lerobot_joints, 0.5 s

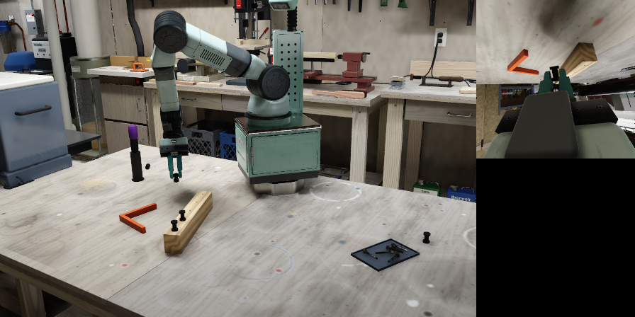R joints 76 56 -34 131 89 69 -4, 53 -364 103, 67 -4 -74, 7 100 0, 17. Camera 1541 -449 627, -93 19 -31, 21 98 -3
{"j1.pos": 76.4, "j2.pos": 56.1, "j3.pos": -33.6, "j4.pos": 131.0, "j5.pos": 88.8, "j6.pos": 69.3, "j7.pos": -3.8, "grip.pos": 18}

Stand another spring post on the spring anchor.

{"j1.pos": 79.3, "j2.pos": 62.2, "j3.pos": -26.8, "j4.pos": 128.5, "j5.pos": 82.1, "j6.pos": 80.4, "j7.pos": -12.2, "grip.pos": 0}
